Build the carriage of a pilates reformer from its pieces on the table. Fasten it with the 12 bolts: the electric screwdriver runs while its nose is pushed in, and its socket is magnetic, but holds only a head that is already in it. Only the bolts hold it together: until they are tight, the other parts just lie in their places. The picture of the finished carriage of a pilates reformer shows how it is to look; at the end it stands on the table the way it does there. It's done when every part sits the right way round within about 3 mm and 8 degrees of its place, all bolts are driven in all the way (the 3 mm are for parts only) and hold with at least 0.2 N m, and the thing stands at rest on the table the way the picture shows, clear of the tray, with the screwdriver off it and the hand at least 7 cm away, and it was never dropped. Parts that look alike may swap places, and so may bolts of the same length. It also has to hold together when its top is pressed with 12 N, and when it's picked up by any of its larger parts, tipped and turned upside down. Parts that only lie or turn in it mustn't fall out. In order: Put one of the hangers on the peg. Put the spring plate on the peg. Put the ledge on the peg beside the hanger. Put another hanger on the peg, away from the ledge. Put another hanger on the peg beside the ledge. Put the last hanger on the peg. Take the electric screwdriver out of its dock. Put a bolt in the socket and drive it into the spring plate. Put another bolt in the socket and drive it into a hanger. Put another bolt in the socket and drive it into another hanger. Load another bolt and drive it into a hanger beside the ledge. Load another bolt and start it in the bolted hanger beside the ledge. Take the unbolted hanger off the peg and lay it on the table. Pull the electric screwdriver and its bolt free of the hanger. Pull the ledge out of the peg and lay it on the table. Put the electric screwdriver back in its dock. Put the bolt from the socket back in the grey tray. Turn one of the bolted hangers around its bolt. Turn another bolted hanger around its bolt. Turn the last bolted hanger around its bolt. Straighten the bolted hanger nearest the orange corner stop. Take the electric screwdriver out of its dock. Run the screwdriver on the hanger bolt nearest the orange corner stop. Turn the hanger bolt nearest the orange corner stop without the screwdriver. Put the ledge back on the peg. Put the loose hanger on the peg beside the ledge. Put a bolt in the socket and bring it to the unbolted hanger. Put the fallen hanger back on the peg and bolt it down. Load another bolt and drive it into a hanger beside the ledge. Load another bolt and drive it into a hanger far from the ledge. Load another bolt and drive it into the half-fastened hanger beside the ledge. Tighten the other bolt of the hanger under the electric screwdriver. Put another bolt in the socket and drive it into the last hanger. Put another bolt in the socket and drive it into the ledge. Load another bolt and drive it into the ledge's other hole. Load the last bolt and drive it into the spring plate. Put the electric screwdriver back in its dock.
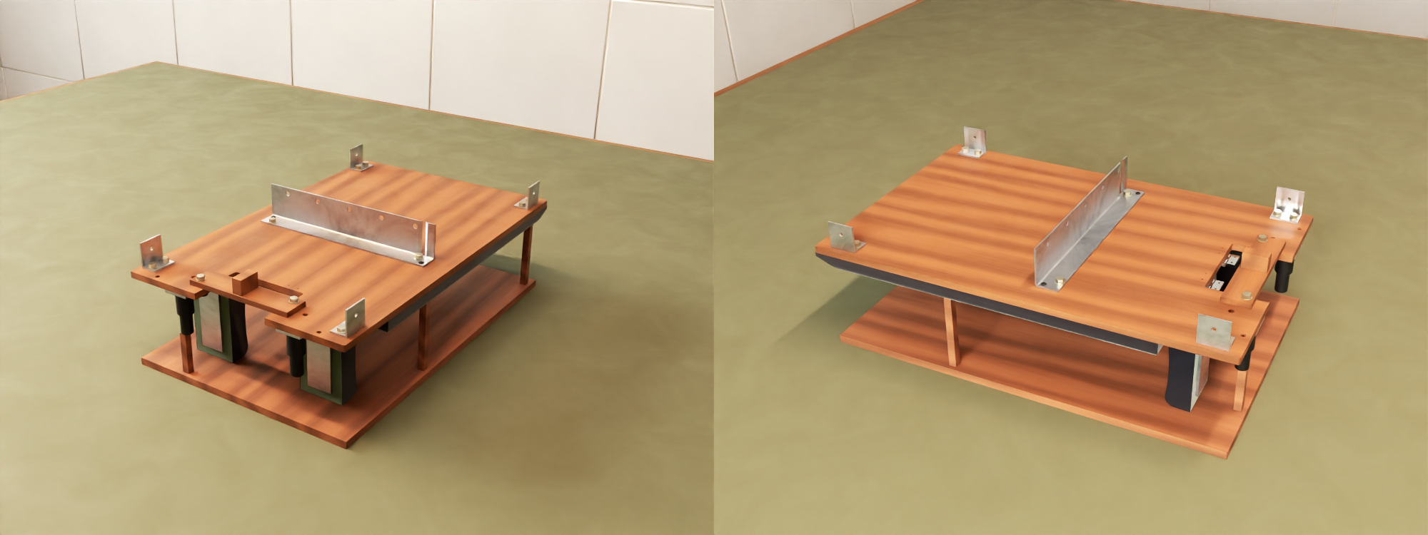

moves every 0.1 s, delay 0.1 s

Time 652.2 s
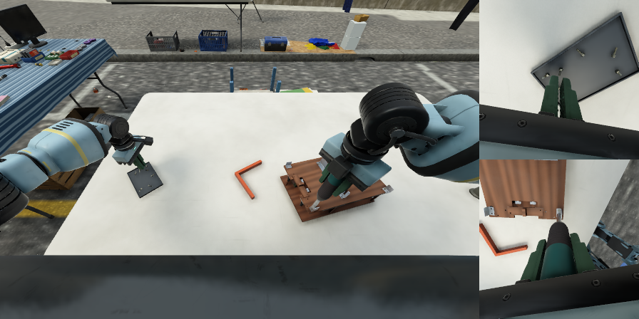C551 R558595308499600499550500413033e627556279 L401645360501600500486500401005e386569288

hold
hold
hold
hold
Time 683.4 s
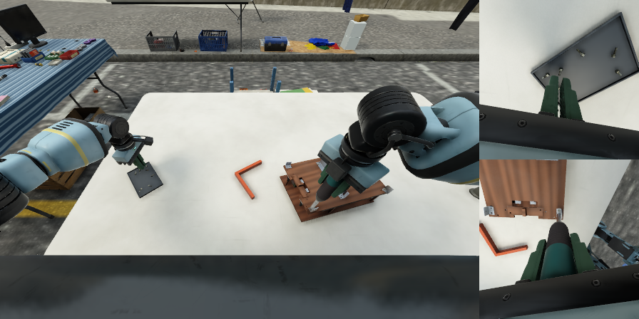C551 R557595307500600500550500413033e627556280 L401645360501600500486500401005e386569288

hold
hold
hold
hold
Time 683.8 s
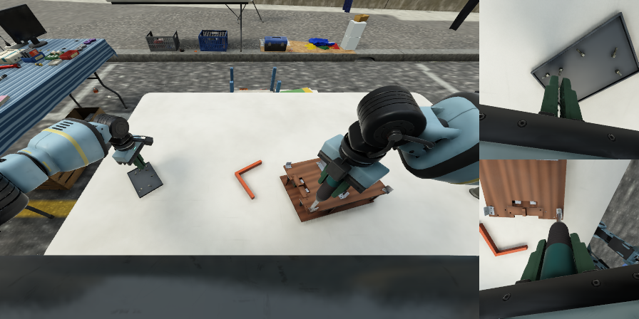C551 R557595307500600500550500413033e627556280 L401645360501600500486500401005e386569288

hold
hold
hold
hold
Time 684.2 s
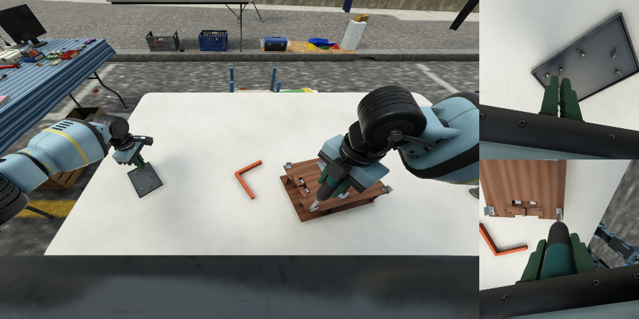C551 R557595307500600500550500413033e627556280 L401645360501600500486500401005e386569288

hold
hold
hold
hold
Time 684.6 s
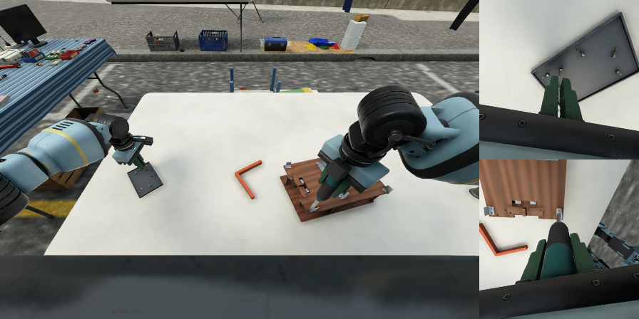C551 R557595307500600500550500413033e627556280 L401645360501600500486500401005e386569288

hold
hold
hold
hold
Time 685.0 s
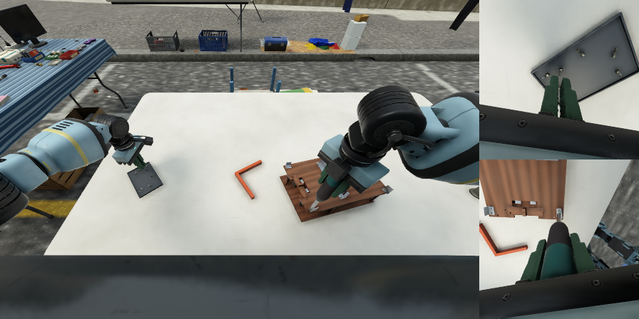C551 R557595307500600500550500413033e627556280 L401645360501600500486500401005e386569288

hold
hold
hold
hold
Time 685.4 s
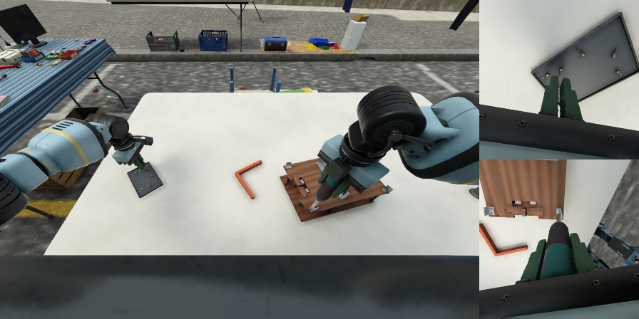C551 R557595307500600500550500413033e627556280 L401645360501600500486500401005e386569288

hold
hold
hold
hold
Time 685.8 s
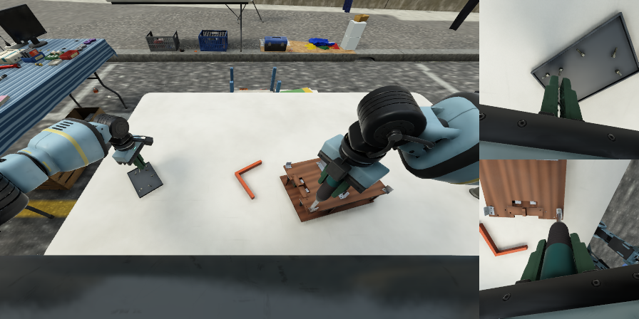C551 R557595307500600500550500413033e627556280 L401645360501600500486500401005e386569288

hold
hold
hold
hold
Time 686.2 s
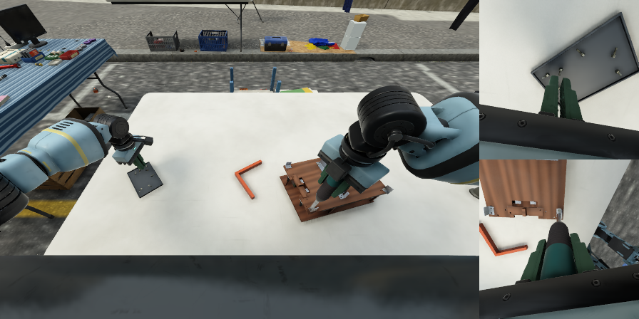C551 R557595307500600500550500413033e627556280 L401645360501600500486500401005e386569288

hold
hold
hold
hold
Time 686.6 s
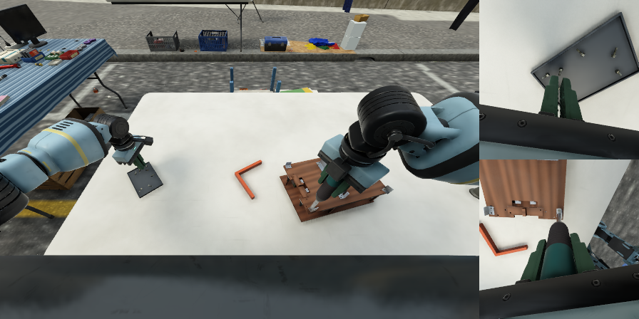C551 R557595307500600500550500413033e627556280 L401645360501600500486500401005e386569288

hold
hold
hold
hold
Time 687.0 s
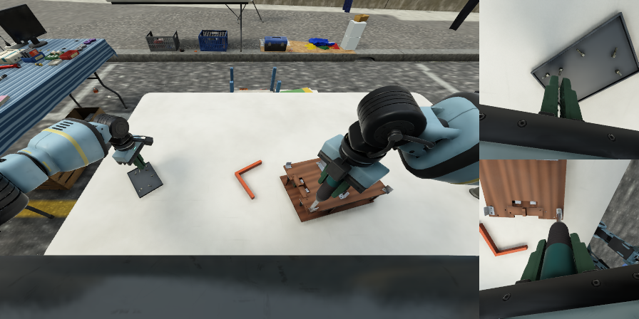C551 R557595307500600500550500413033e627556280 L401645360501600500486500401005e386569288

hold
hold
hold
hold
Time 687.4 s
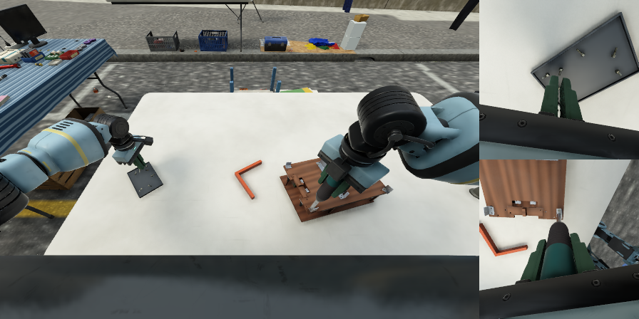C551 R557595307500600500550500413033e627556280 L401645360501600500486500401005e386569288

hold
hold
hold
hold
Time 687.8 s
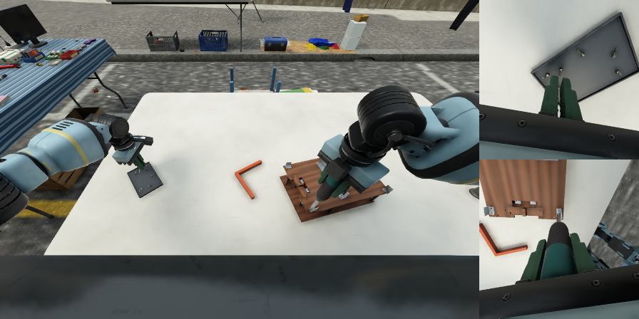C551 R557595307500600500550500413033e627556280 L401645360501600500486500401005e386569288

hold
hold
hold
hold
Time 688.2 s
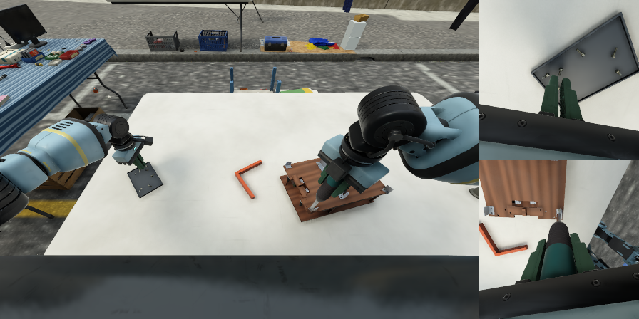C551 R557595307500600500550500413033e627556280 L401645360501600500486500401005e386569288

hold
hold
hold
hold
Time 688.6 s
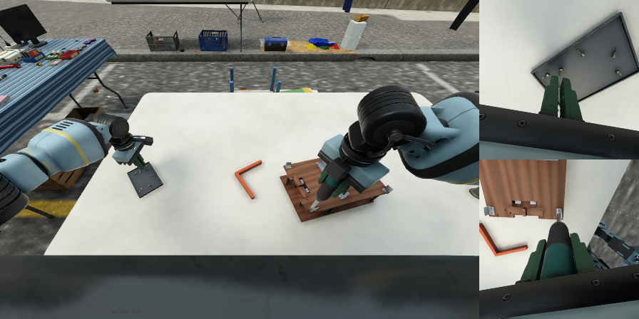C551 R557595307500600500550500413033e627556280 L401645360501600500486500401005e386569288

hold
hold
hold
hold
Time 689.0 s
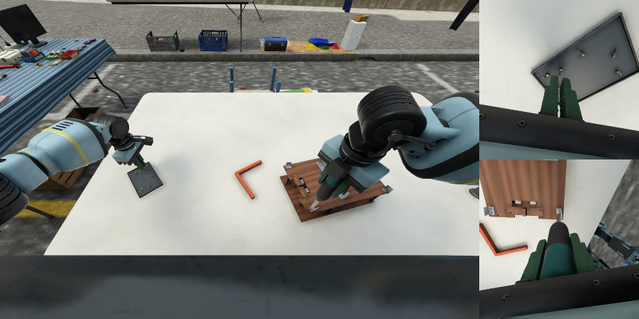C551 R557595307500600500550500413033e627556280 L401645360501600500486500401005e386569288

hold
hold
hold
hold
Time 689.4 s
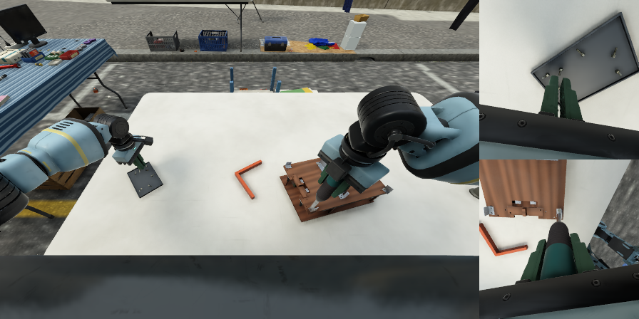C551 R557595307500600500550500413033e627556280 L401645360501600500486500401005e386569288

hold
R500498500
R500499500
R501500500
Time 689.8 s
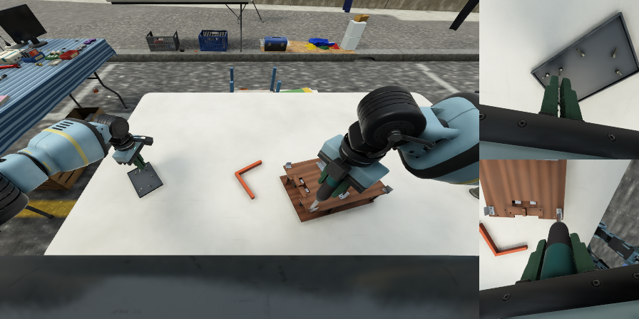C551 R557596307500600500550500413033e627556280 L401645360501600500486500401005e386569288

R501500500
hold
hold
hold
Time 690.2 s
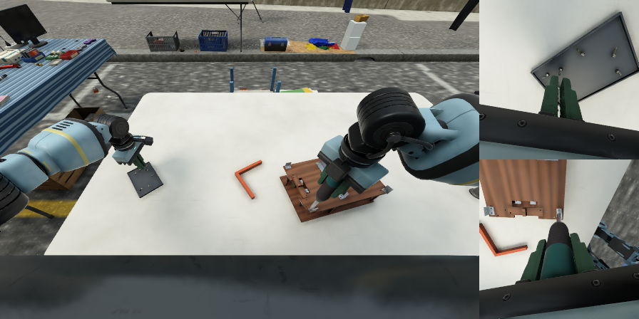C551 R557596307500600500550500413033e627557279 L401645360501600500486500401005e386569288

hold
hold
hold
hold
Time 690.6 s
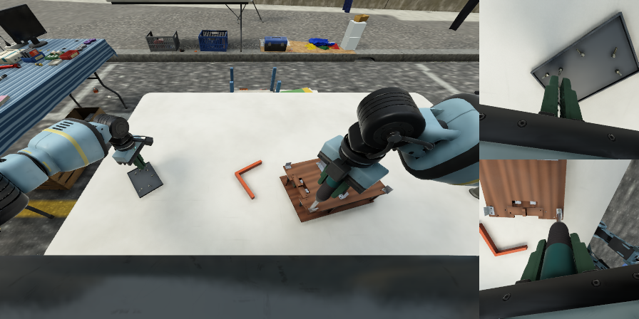C551 R557596307500600500550500413033e627557279 L401645360501600500486500401005e386569288

hold
hold
hold
hold
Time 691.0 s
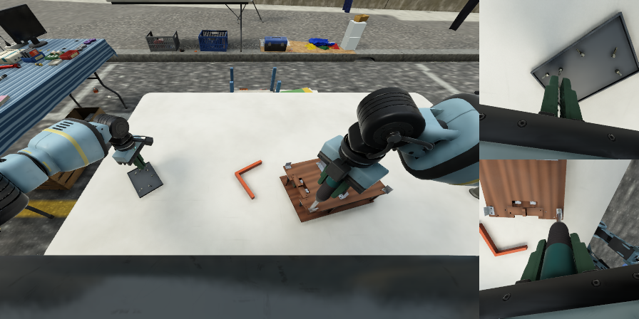C551 R557596307500600500550500413033e627557279 L401645360501600500486500401005e386569288

hold
hold
hold
hold
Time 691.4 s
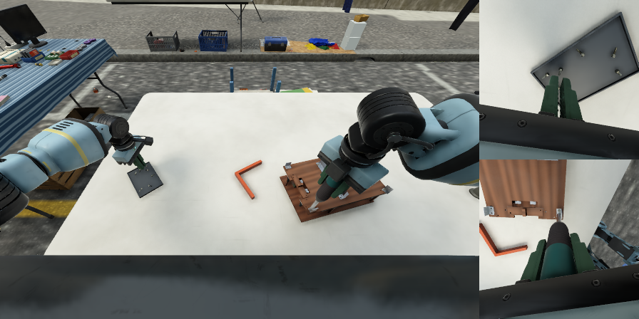C551 R557596307500600500550500413033e627557279 L401645360501600500486500401005e386569288

hold
hold
hold
hold
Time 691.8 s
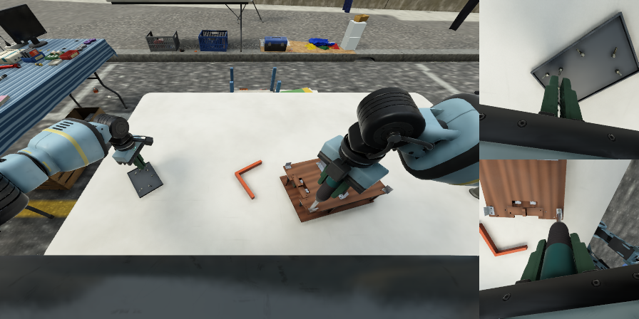C551 R557596307500600500550500413033e627557279 L401645360501600500486500401005e386569288

hold
hold
hold
hold
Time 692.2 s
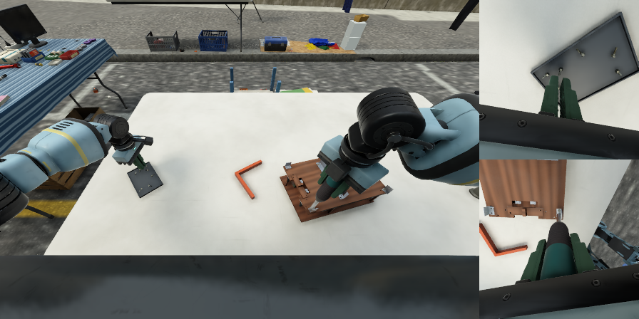C551 R557596307500600500550500413033e628557279 L401645360501600500486500401005e386569288

hold
hold
hold
hold
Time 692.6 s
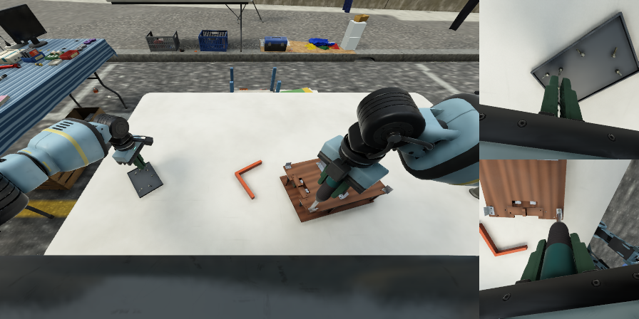C551 R557596307500600500550500413033e627557279 L401645360501600500486500401005e386569288

hold
hold
hold
hold
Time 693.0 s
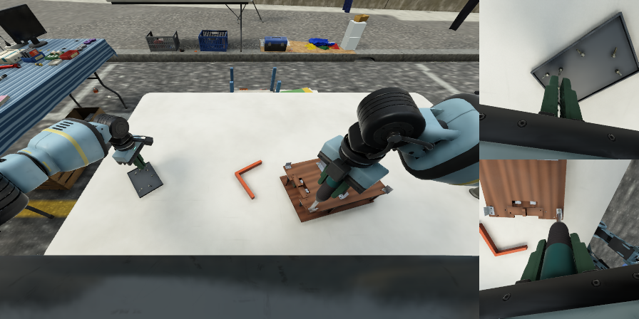C551 R557596307500600500550500413033e627557279 L401645360501600500486500401005e386569288

hold
hold
hold
hold
